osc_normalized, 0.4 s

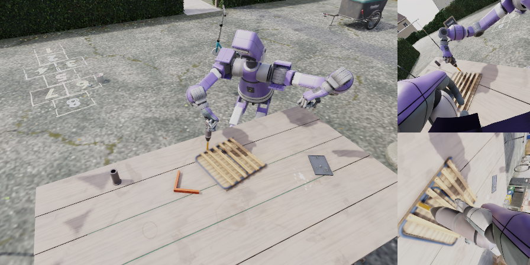R 696 -56 188, 77 13 -63, -46 80 -39, 0, tips 69 94 79, 21 40 86, 5 39 75, -12 43 47. L 430 389 312, 1 0 -100, -36 93 0, 4, tips 18 -33 107, 18 -61 108, 6 -43 74, -10 -40 66. Base. Camera 1641 343 1063, -69 -33 -64, -42 91 -1

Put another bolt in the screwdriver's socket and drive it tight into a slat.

[0.004, 0.001, -0.024, 0.000, 0.000, 0.000, 1.00, 0.000, 0.000, 0.000, 0.000, 0.000, 0.000, 0.000, 0.000, 0.000, 0.000, 0.000, 0.000, 0.000, 0.000, 0.000, 0.000, 0.000, 0.000, 0.91, 0.000, 0.000, 0.000, 0.000, 0.000, 0.000, 0.000, 0.000, 0.000, 0.000, 0.000, 0.000, 0.000, 0.000, 0.000]
